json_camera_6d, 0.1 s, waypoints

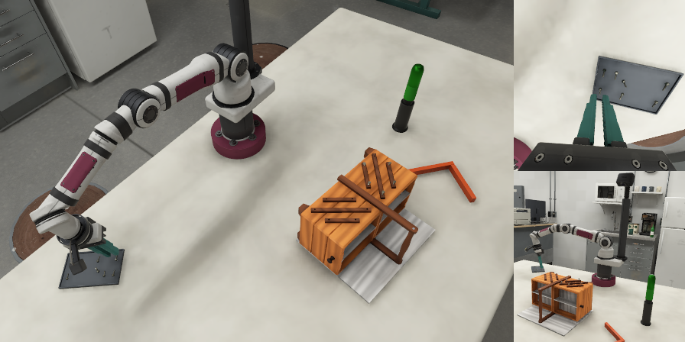R -366 202 999, 17 46 87, -97 23 7, 10. Camera 921, -6 -63 -78
{"arm": {"position": [-0.366, 0.202, 0.999], "rotation": [0.168, 0.860, -0.481, -0.971, 0.228, 0.067], "gripper": 0.010}}

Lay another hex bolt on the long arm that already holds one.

{"arm": {"position": [-0.365, 0.204, 1.001], "rotation": [0.171, 0.858, -0.485, -0.971, 0.231, 0.065], "gripper": 0.010}}
